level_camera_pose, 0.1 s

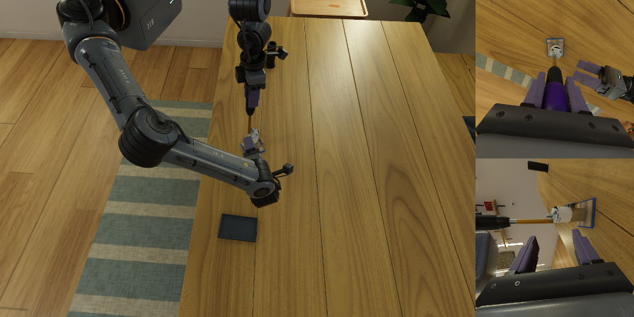R 42 808 614, -13 31 94, 31 92 -26, 60. L 40 669 697, 0 100 0, 24 0 -97, 35. Base. Camera 918, 0 81 58, 100 0 0
R510702403487531594531592474060 L510667424500600500524500403035 B500500500

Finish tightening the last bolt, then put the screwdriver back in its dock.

L510669424500600500524500403025
